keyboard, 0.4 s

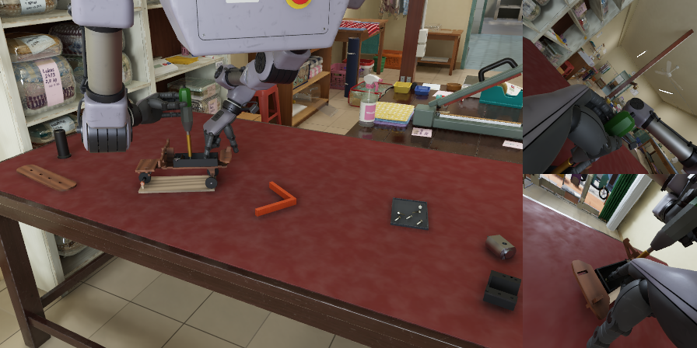R -136 544 1299, 1 100 1, -84 2 -54, 70, tips 15 -12 123, 26 103 125, 5 44 74, -11 40 66, -27 38 59. L -230 361 1259, 100 0 5, 5 5 -100, 27, tips 15 -25 124, 22 -67 125, 5 -67 125, -13 -67 122, -31 -61 109. Base. Camera 1391, 0 43 90, 100 1 0

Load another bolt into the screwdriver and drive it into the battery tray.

R> x15 L> d1 f4 s2 x15
